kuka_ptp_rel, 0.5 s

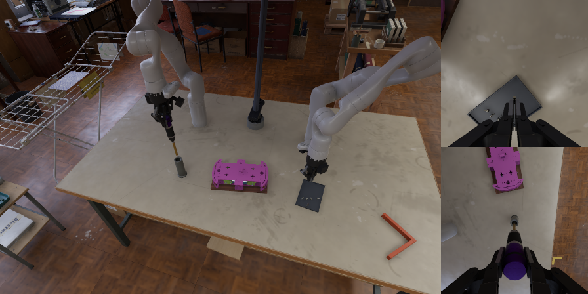R joints -27 21 -53 82 17 86 64, 464 -260 1106, -1 0 -100, 100 0 -1, 31. L joints -46 48 -68 127 62 51 74, 374 333 830, -1 -1 -100, -69 72 0, 2. Camera 1136 250 1712, -66 -28 -69, -32 94 -8

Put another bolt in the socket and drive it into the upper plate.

R: GRIP(14.7)
L: PTP_REL {A1 -4.91, A2 2.67, A3 -13.72, A4 -12.98, A5 -23.24, A6 17.37, A7 16.92}
L: GRIP(0.0)
